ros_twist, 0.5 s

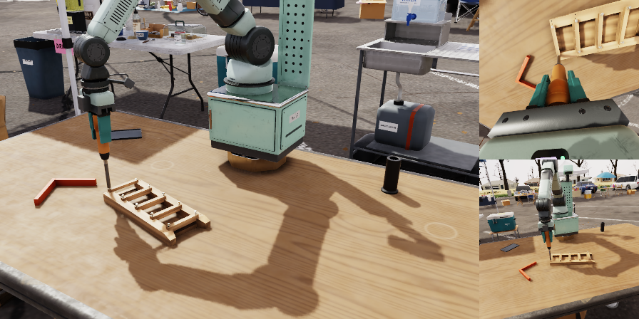R 456 -218 192, 2 0 -100, 27 96 1, 34. Camera 1232 675 616, -78 -47 -40, -52 86 0

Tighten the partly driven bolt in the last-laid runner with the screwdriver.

twist: {linear: {x: 0.001, y: 0.000, z: -0.013}, angular: {x: 0.00, y: 0.00, z: 0.00}}
gripper: {position: 0.000}
